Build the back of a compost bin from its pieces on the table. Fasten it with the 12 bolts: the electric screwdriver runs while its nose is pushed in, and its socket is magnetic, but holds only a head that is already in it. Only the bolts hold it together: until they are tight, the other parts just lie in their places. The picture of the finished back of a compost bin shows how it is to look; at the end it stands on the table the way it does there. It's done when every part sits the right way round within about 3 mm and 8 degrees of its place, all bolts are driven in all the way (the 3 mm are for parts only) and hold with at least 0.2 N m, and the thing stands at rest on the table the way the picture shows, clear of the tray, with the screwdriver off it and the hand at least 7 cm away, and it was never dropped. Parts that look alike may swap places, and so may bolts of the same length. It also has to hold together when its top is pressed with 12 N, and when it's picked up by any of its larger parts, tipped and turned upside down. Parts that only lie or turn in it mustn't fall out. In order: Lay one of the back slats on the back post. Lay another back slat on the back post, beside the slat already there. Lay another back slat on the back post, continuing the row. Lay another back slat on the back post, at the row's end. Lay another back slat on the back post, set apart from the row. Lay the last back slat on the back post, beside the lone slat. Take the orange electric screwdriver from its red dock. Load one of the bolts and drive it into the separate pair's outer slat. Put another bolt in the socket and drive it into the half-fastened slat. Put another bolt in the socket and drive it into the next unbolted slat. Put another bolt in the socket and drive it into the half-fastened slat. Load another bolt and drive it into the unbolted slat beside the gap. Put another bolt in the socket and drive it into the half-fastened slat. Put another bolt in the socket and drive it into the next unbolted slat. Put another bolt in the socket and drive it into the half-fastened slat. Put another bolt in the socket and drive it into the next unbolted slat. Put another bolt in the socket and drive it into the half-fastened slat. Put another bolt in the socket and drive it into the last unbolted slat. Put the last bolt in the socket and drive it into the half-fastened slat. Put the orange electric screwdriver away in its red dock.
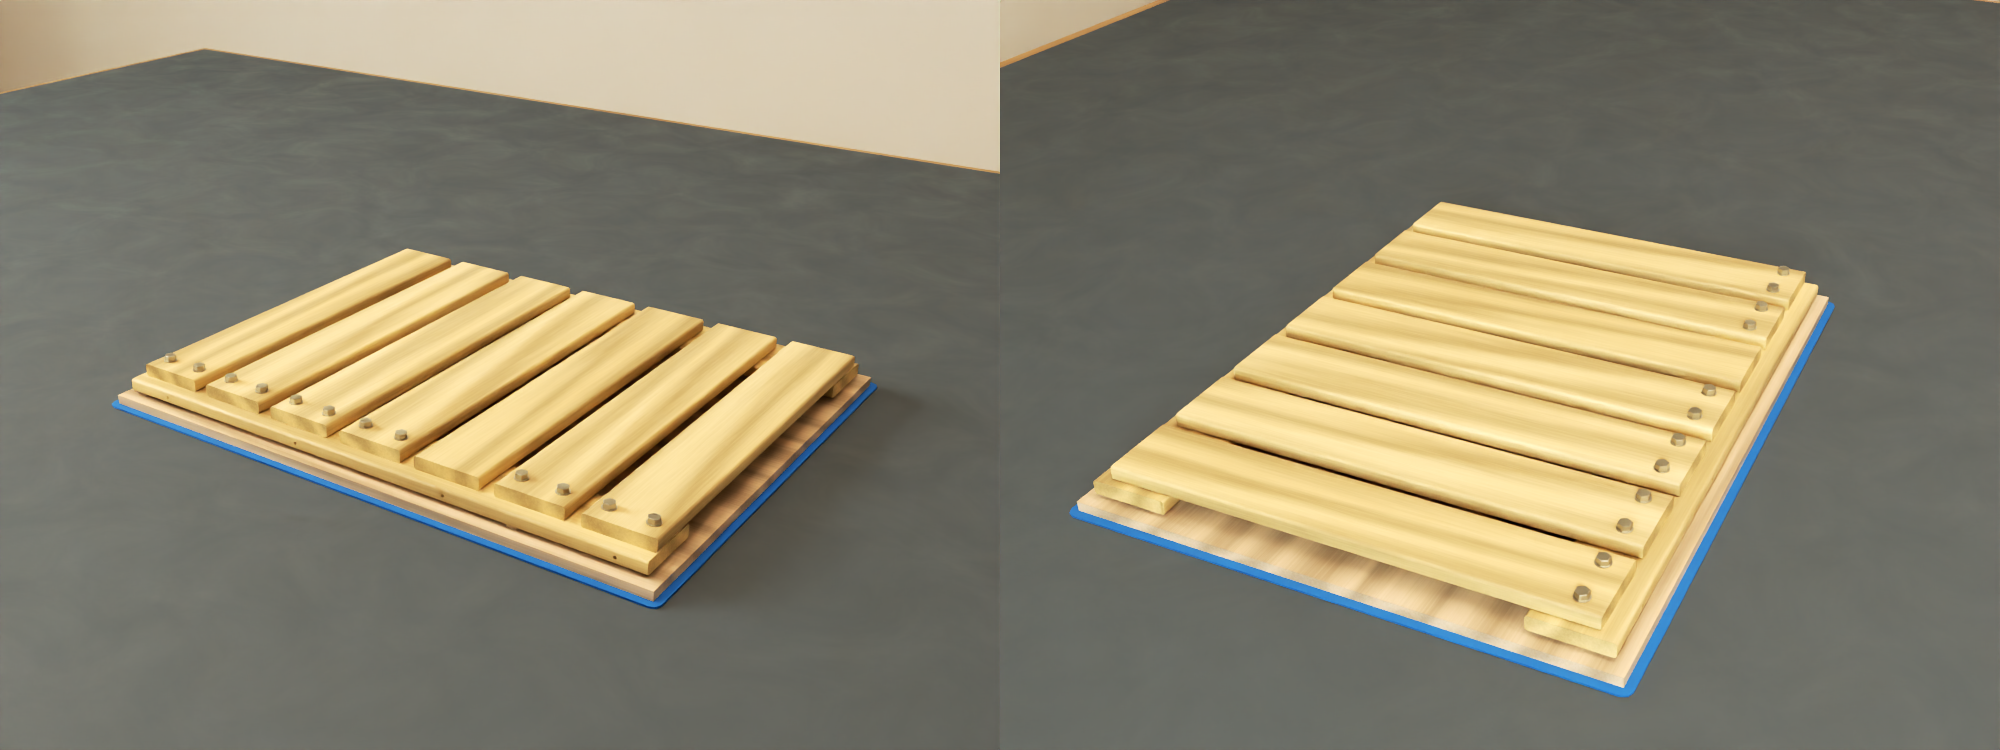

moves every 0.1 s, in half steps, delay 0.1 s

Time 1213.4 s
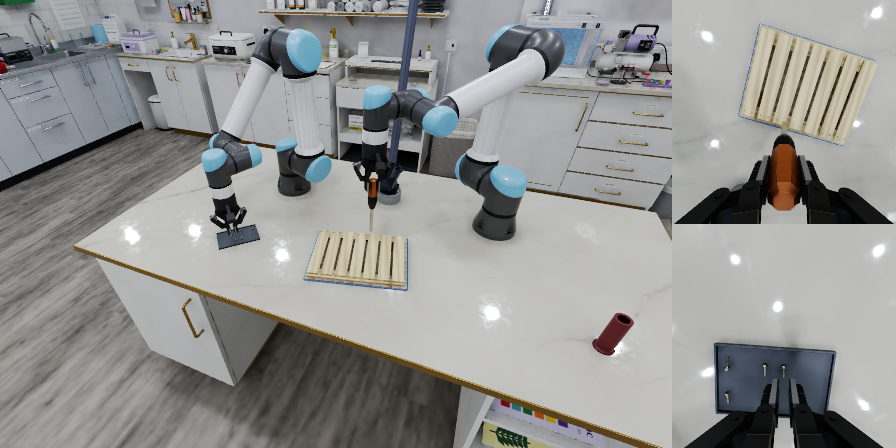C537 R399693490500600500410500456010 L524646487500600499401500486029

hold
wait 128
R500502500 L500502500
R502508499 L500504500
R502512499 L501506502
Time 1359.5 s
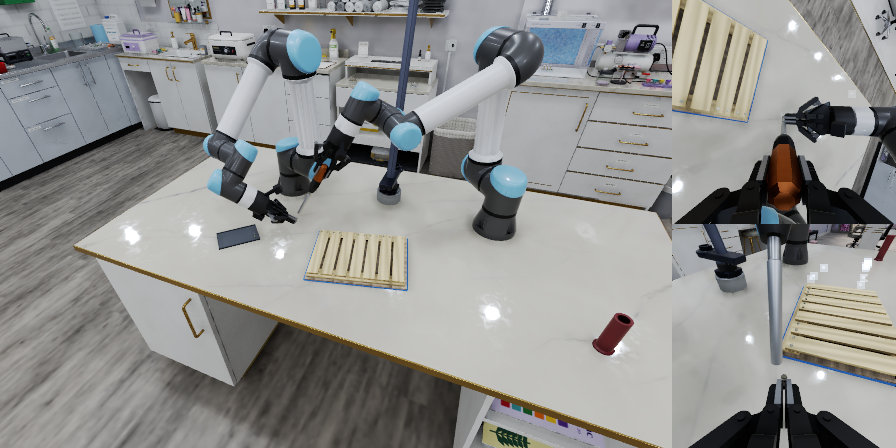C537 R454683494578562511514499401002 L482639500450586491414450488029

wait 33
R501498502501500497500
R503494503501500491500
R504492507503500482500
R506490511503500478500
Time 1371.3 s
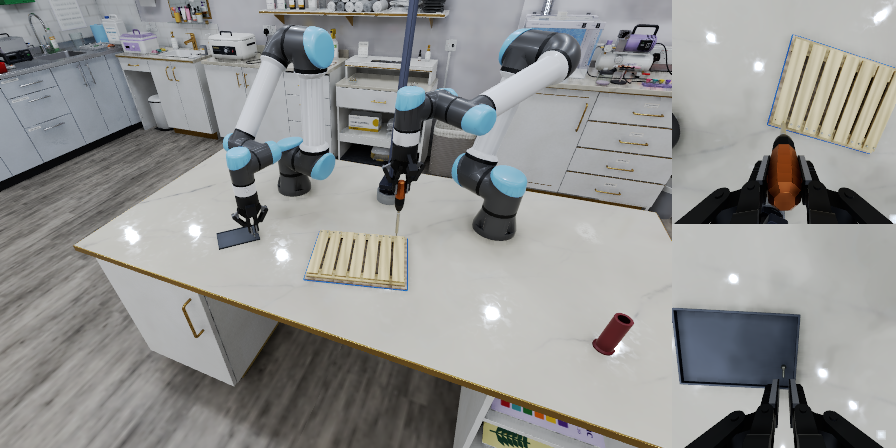C537 R418692492500600500590500543010 L546647484500600498401499486029

hold
hold
hold
hold
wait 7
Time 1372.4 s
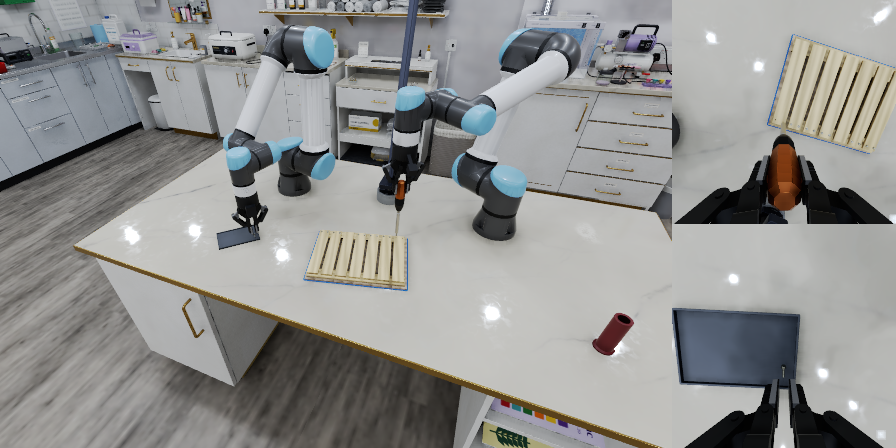C537 R418692492500600500590500543010 L546647484500600498401499486029

hold
hold
hold
hold
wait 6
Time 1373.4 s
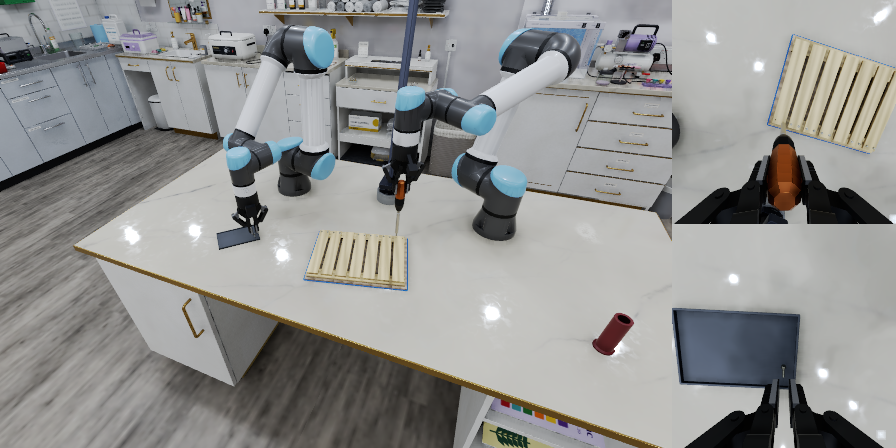C537 R418692492500600500590500543010 L546647484500600498401499486029

hold
hold
hold
hold
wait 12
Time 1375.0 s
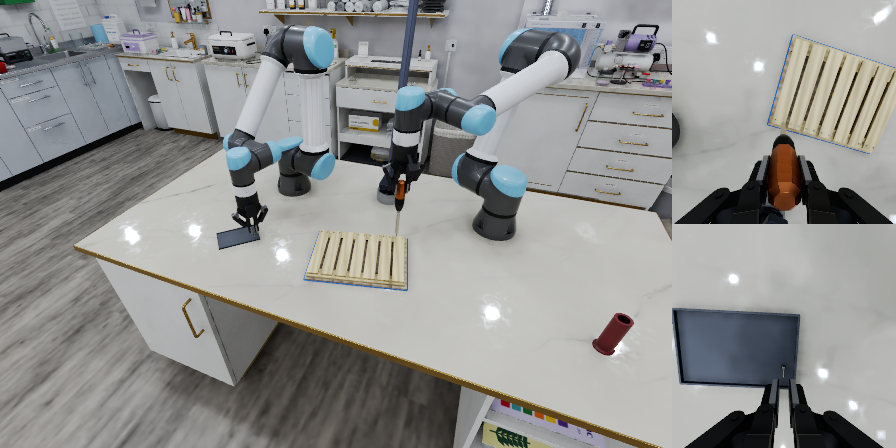C537 R418692492500600500590500543010 L546647484500600498401499486029

hold
hold
hold
hold
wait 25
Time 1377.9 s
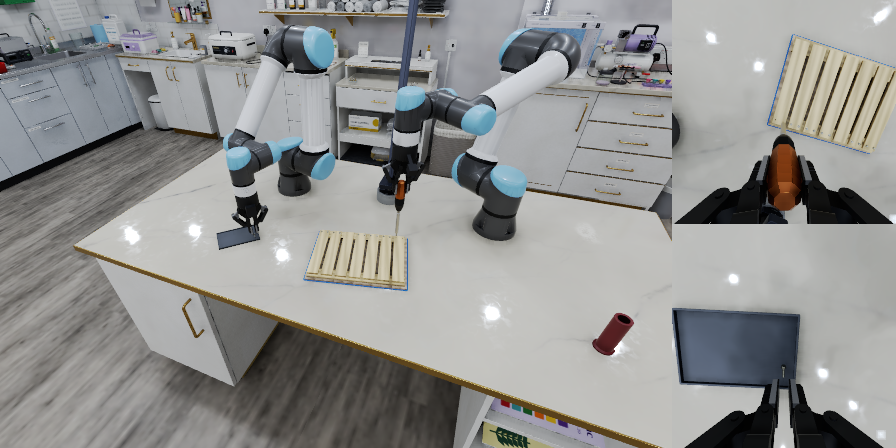C537 R418692492500600500590500543010 L546647484500600498401499486029

hold
hold
hold
hold
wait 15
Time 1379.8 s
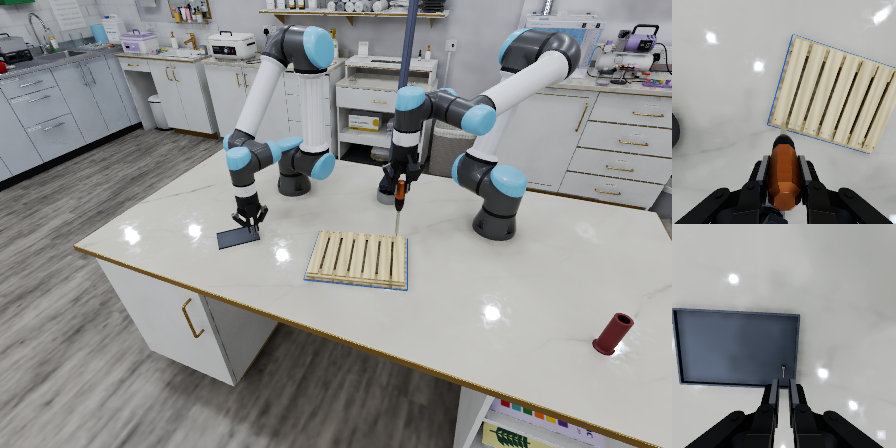C537 R418692492500600500590500543010 L546647484500600498401499486029

hold
hold
hold
hold
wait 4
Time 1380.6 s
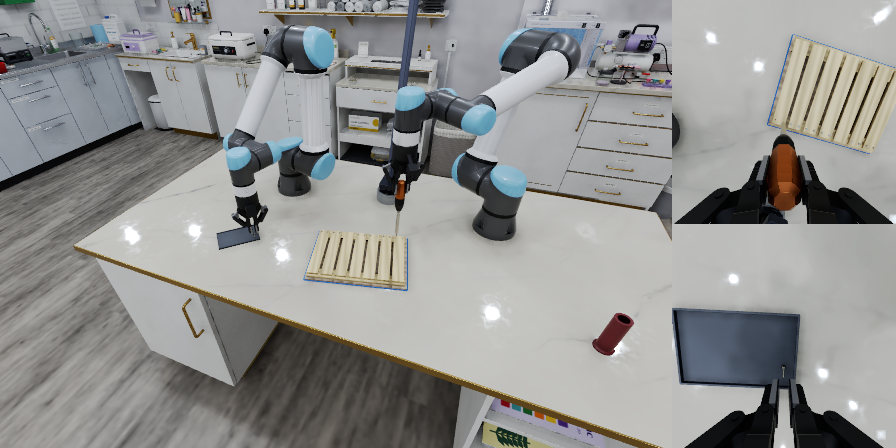C537 R418692492500600500590500543010 L546647484500600498401499486029

hold
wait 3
R500506500500502500500 L500502500
R497512499500504500500 L500506500
R497516499500506500500 L500506500
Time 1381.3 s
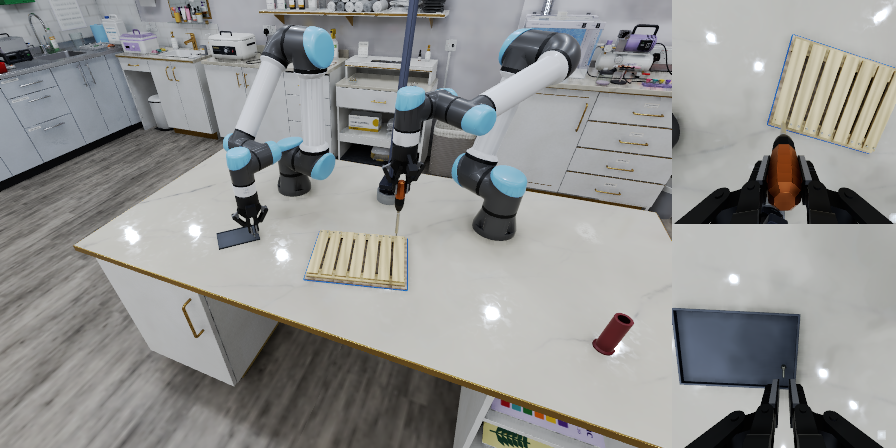C537 R418693492500600500591500542010 L546647484500600498401499486029

R497516499502508499500
R497514499 L500500500
R500510500500502500500 L500500500
R500506500 L499500498
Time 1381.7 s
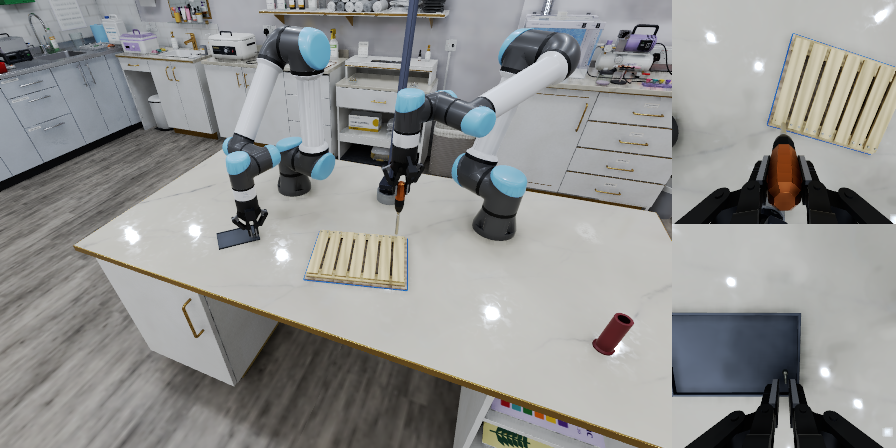C537 R417696492501600501592499538010 L546648484500600498401499486029

L501500497
R498502501
R500502500 L500500500
R499502498 L498502501
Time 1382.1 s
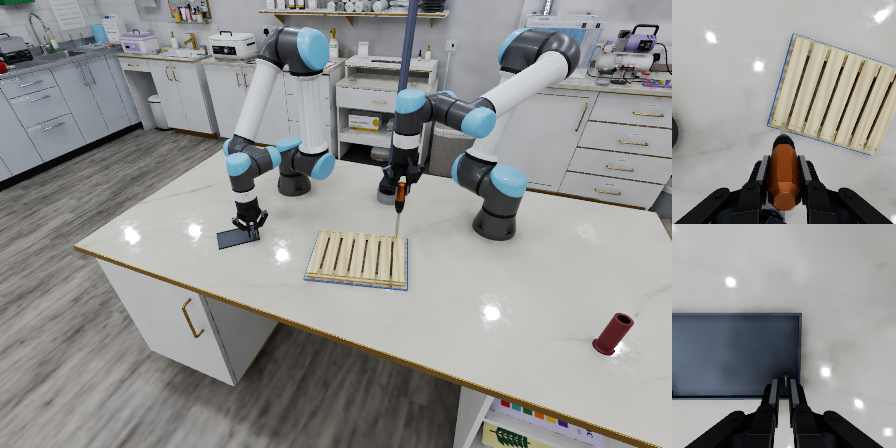C537 R417697492500600500593500538010 L546648484500600498401499486029

R497502499 L500506500
R496502499 L500506500
R496500499 L500506500
R497504499 L500504500
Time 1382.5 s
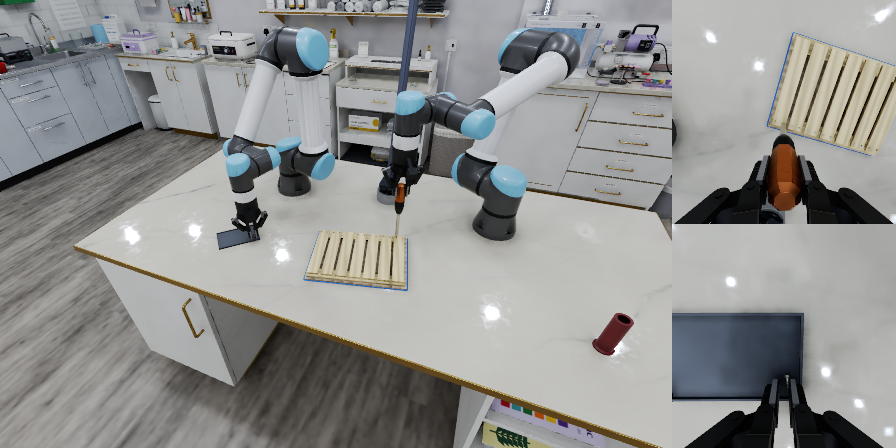C537 R416697491500600500593500538010 L546650484500600498401499486029

R499506498 L502504499
R500506500
hold
hold
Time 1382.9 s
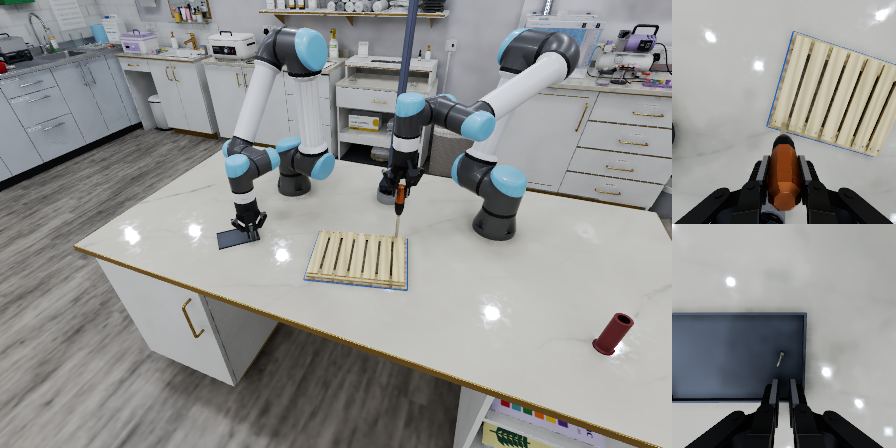C537 R416698491500600500593500538010 L546651484500600499401499486029

hold
hold
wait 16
R500504500500500500495 L498500501
R500504500500500500495 L498504501
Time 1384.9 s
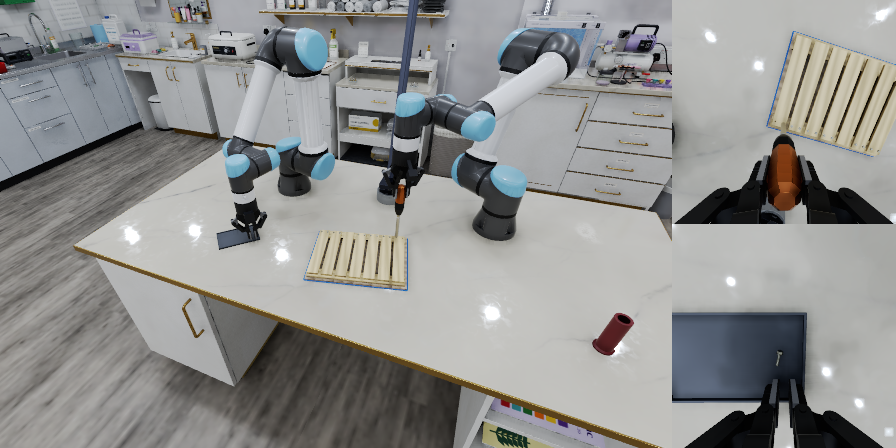C537 R416698491500600500593500538010 L546651484500600499401500486029

R500504500500500500495 L500508500
R500502500500500500494 L500510500
R500494500 L500510500
R500488500
